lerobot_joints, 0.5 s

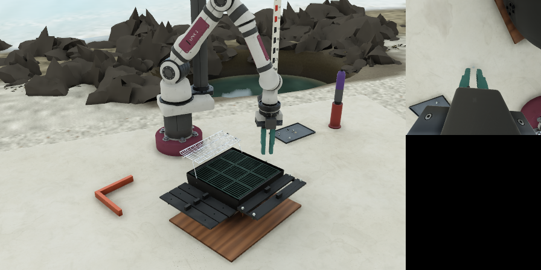R joints -48 31 123 -8 30 53, 221 245 49, 0 0 -100, -22 -98 0, 14. Camera 1349 -300 773, -85 24 -47, 29 96 -3
{"j1.pos": -48.0, "j2.pos": 31.3, "j3.pos": 122.7, "j4.pos": -7.7, "j5.pos": 30.3, "j6.pos": 52.6, "grip.pos": 18}

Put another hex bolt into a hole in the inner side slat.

{"j1.pos": -48.0, "j2.pos": 35.0, "j3.pos": 122.7, "j4.pos": -6.6, "j5.pos": 25.9, "j6.pos": 53.8, "grip.pos": 18}
